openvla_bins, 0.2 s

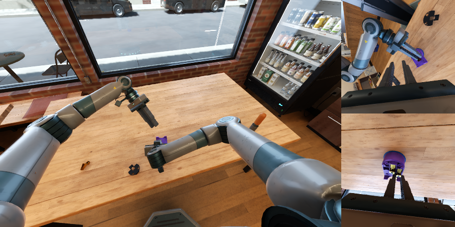R -79 186 805, -7 -2 100, -100 7 -7, 16. L -91 60 688, 56 80 22, -66 27 70, 28. Base. Camera 777, 0 -69 -73

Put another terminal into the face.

128 128 127 130 128 128 62 128 128 128 128 128 128 56 128 128 128
